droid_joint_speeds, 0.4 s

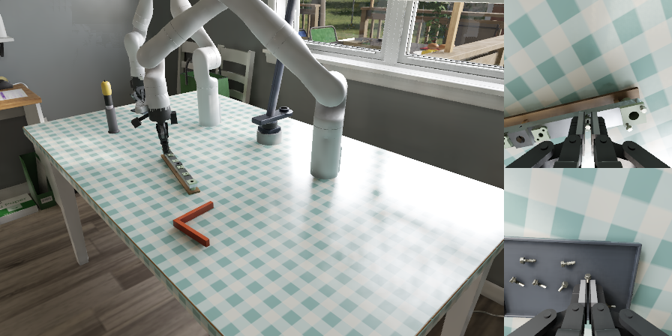R joints -83 40 -17 114 23 29 156, 190 -713 788, 0 0 -100, 96 28 0, 2. L joints 57 48 12 80 -12 55 -13, 412 -89 824, -3 3 -100, -48 -88 -1, 6. Camera 981 1032 1339, -59 -68 -44, -76 65 -1

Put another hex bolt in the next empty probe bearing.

[0.00, 0.00, 0.00, 0.00, 0.00, 0.00, 0.00, 1.00, 0.00, 0.01, 0.00, 0.00, 0.00, -0.02, 0.00, 1.00]
